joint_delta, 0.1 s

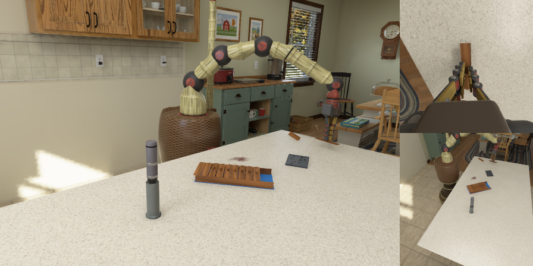R joints -32 46 20 55 0 58 44, 683 402 67, 1 0 -100, -22 -98 0, 7. Torso joints 154. Base. Camera 1307 -1064 474, -72 64 -27, 66 75 2

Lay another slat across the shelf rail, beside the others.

R534451516544500491491497 B500500500
